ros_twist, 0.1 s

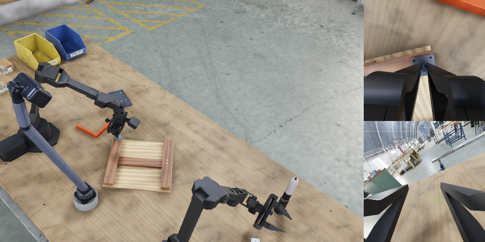R 430 -708 149, 25 -94 -22, -88 -12 -47, 54. L 328 170 55, 0 -1 -100, 91 41 0, 7. Camera -453 -778 1339, 59 43 -69, 66 -74 10

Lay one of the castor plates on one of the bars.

right_twist: {linear: {x: -0.186, y: -0.069, z: -0.085}, angular: {x: 0.90, y: -0.72, z: -1.33}}
right_gripper: {position: 0.054}
left_twist: {linear: {x: -0.003, y: -0.002, z: -0.004}, angular: {x: 0.00, y: 0.00, z: 0.00}}
left_gripper: {position: 0.000}
